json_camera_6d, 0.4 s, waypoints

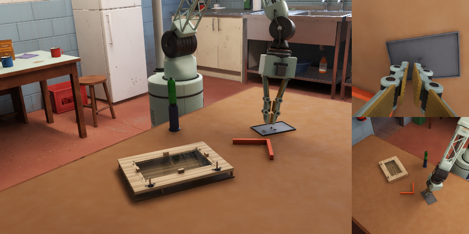R 366 4 1427, -9 98 19, 100 8 5, 10. Base. Camera 574, -5 -94 -35
{"arm": {"position": [0.366, 0.004, 1.427], "rotation": [-0.031, -0.197, 0.980, 0.996, 0.079, 0.047], "gripper": 0.010}, "base": [0.000, 0.000, 0.000]}

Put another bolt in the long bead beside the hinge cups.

{"arm": {"position": [0.369, 0.002, 1.429], "rotation": [-0.428, -0.135, 0.893, 0.881, 0.156, 0.446], "gripper": 0.010}, "base": [0.000, 0.000, 0.000]}
